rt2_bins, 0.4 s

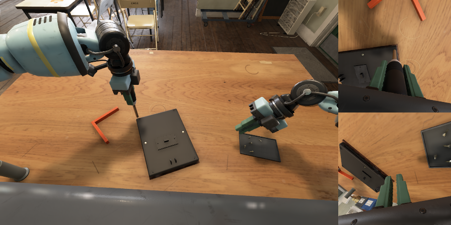R 451 -241 103, -9 58 -81, -34 -78 -52, 9. L 521 159 170, 0 0 -100, 100 0 0, 31. Base. Head 3 54. Camera 181 4 557, 59 3 -81, 5 -100 0

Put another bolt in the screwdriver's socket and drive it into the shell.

0 128 111 124 77 158 45 233 128 128 128 128 128 128 253 128 128 128 128 128
